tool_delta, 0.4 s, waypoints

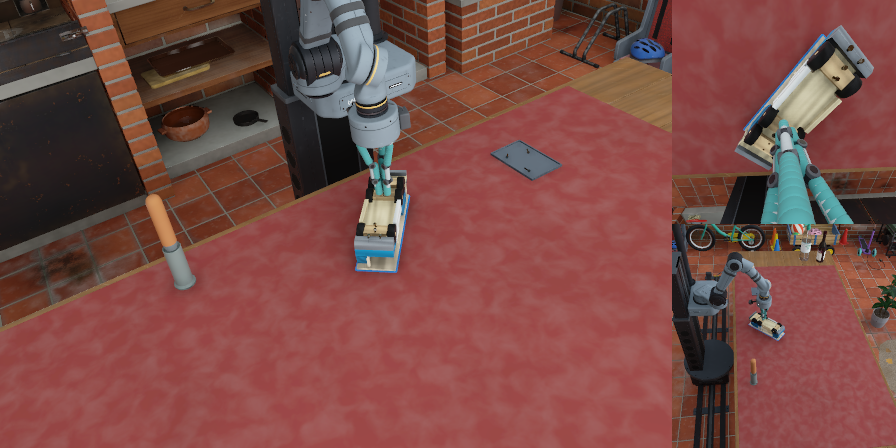R 3 808 1103, 3 100 2, -31 3 -95, 6. Base. Camera 906, -8 63 77, 99 13 0

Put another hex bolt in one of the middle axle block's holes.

R501499504500500500494
